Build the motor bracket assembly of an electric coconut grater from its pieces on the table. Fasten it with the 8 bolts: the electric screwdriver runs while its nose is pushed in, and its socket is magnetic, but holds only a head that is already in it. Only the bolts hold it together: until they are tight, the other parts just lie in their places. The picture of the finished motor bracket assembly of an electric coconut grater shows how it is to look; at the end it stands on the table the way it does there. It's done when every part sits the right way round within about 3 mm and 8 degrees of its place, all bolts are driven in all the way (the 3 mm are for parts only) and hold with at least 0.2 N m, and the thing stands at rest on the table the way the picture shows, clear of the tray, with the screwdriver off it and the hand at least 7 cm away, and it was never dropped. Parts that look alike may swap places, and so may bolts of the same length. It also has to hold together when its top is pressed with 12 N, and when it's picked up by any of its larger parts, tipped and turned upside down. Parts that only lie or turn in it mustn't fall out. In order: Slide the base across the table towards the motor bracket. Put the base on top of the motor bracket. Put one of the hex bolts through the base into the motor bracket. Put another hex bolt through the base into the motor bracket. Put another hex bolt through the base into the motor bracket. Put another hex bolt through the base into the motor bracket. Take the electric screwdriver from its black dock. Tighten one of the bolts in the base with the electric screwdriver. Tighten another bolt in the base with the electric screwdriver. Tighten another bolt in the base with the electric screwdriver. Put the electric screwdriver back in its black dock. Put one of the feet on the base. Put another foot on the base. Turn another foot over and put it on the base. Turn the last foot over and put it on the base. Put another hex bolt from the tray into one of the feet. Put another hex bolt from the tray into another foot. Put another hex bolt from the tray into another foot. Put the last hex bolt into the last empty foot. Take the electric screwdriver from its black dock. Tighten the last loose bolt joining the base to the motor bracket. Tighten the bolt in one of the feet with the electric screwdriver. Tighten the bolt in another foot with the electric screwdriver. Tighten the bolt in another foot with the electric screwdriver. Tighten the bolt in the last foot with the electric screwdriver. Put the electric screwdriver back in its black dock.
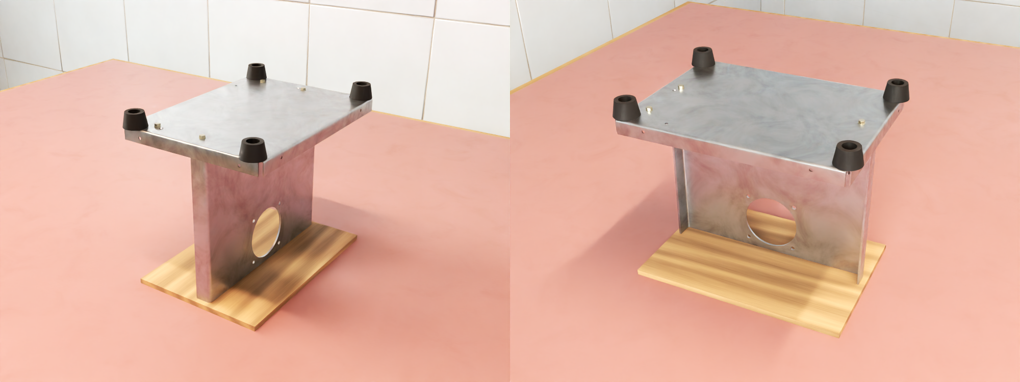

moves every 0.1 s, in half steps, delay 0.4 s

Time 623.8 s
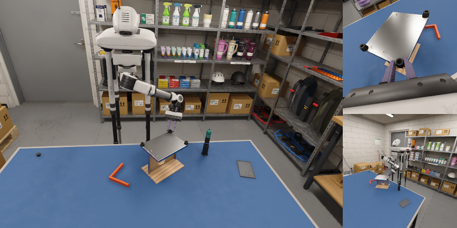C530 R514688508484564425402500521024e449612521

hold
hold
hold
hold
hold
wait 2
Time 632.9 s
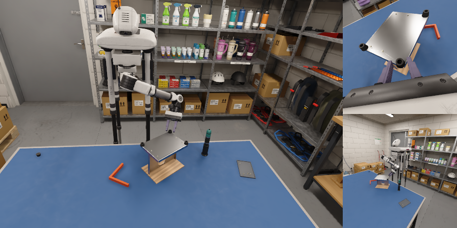C530 R514686509484564425402500521038e448611521

R500484500
hold
hold
hold
hold
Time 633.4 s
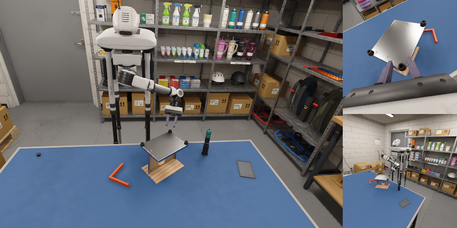C530 R514677509484564425402500521038e445606522

hold
B500497500
B500490500
B500480500
B500470500
B500465501
B500465501
B499469501
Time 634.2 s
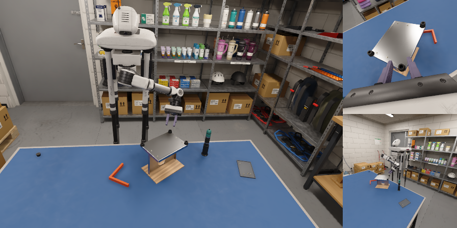C530 R512677509484564425402500521038e442606522

B499476500
B500486500
hold
hold
hold
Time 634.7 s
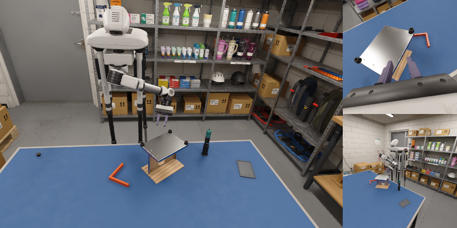C530 R496676507484564425402500521038e426606520

hold
hold
hold
hold
hold
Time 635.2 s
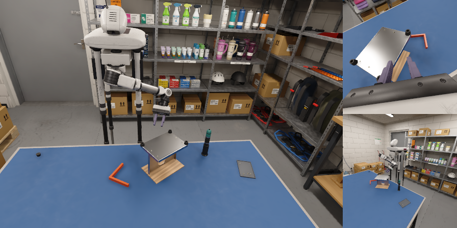C530 R494676507484564425402500521038e425606520

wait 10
R498500501501500502508
R494500501504500505500
R479502499511498508500
R453508498518496514500
R425514495525494519500
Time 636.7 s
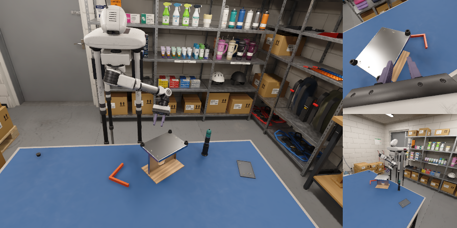C530 R494676507484564425402500521038e425606520

R403522490528492522500
R390526487530492521500
R384528488527492520500
R383526490526492519500e390504509
R379526492525492517500e379526510
